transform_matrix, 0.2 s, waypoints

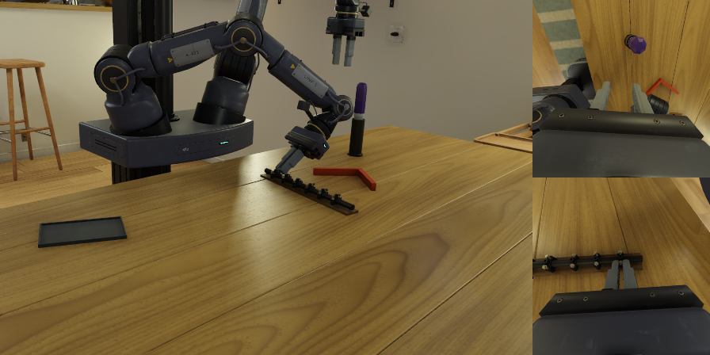R 437 32 28, -15 -76 -64, -99 16 5, 6. L 372 339 283, -1 -1 -100, 98 -18 -1, 38. Base. Camera 1264 -916 397, -65 70 -30, 72 69 5
right matrix: -0.067 -0.986 -0.155 0.437 -0.634 0.162 -0.756 0.032 0.770 0.048 -0.636 0.028; gripper: 0.006
left matrix: 0.179 0.984 -0.009 0.372 0.984 -0.179 -0.009 0.339 -0.011 -0.007 -1.000 0.283; gripper: 0.038
base: 0.000 0.000 0.000

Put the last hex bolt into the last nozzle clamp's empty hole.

right matrix: -0.067 -0.986 -0.155 0.438 -0.635 0.162 -0.756 0.032 0.770 0.048 -0.636 0.029; gripper: 0.021
left matrix: 0.192 0.981 -0.009 0.372 0.981 -0.192 0.000 0.338 -0.001 -0.009 -1.000 0.283
base: 0.000 0.001 0.000
